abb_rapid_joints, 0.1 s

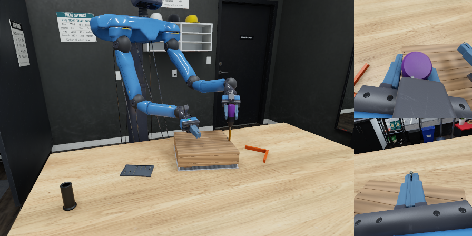R joints -15 9 82 -64 -40 -111, 679 -194 926, 89 -37 -27, -39 -92 0, 2. L joints -9 41 60 37 -66 -51, 756 -14 998, 45 -63 -64, -82 -57 -1, 41. Torso joints 704. Base. Camera 1286 -963 1317, -67 68 -30, 72 70 -1
T_ROB_R: MoveAbsJ [-14.7,9.4,81.7,-64.4,-40.4,-110.8], vmax, fine, tool0;
T_ROB_R: g_MoveTo 1.8;
T_ROB_L: MoveAbsJ [-8.8,41.1,59.6,37.2,-66.1,-51.5], vmax, fine, tool0;
T_ROB_L: g_MoveTo 40.7;
Set_torso [704.3];
Set_base [0.0,0.0,0.0];

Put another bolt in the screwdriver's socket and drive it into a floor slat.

T_ROB_R: MoveAbsJ [-14.7,9.1,82.2,-64.3,-40.5,-111.0], vmax, fine, tool0;
T_ROB_R: g_MoveTo 3.3;
T_ROB_L: MoveAbsJ [-9.5,40.9,62.5,36.4,-68.2,-49.6], vmax, fine, tool0;
T_ROB_L: g_MoveTo 30.9;
Set_base [0.0,0.1,0.0];
